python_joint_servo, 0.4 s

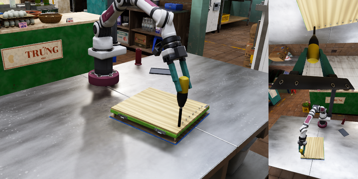R joints 14 49 57 -11 51 -19, 628 -147 203, 50 -9 -86, 17 99 0, 37. Camera 1113 -875 559, -65 65 -40, 70 71 2
arm.servo_j([0.242, 0.860, 1.000, -0.185, 0.882, -0.335])
arm.gripper.move(0.037)

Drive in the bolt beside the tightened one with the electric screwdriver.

arm.servo_j([0.233, 0.840, 0.982, -0.203, 0.925, -0.334])
arm.gripper.move(0.000)
